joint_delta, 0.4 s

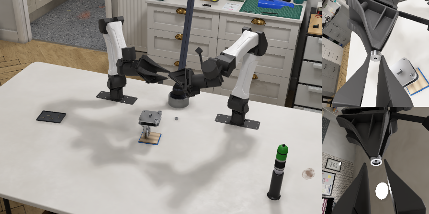R joints 42 -19 150 -63 66 49, 270 23 292, 36 87 34, -80 10 60, 27. L joints 19 -21 123 20 30 95, 272 48 297, 11 -96 -27, -58 16 -80, 16. Camera 1810 527 1150, -80 -27 -53, -33 94 2

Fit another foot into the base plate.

R504507496497503498500 L500500500500500500497
